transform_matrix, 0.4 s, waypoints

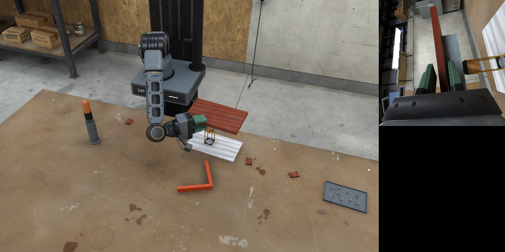R 443 348 165, -62 79 0, 0 0 -100, 27. Base. Camera 1387 611 979, -72 -24 -65, -32 95 0
matrix: 0.787 0.000 -0.617 0.443 0.617 -0.004 0.787 0.348 -0.003 -1.000 -0.003 0.165; gripper: 0.027
base: 0.000 0.000 0.000

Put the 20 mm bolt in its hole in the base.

matrix: 0.787 -0.002 -0.616 0.471 0.616 -0.004 0.787 0.312 -0.004 -1.000 -0.002 0.165
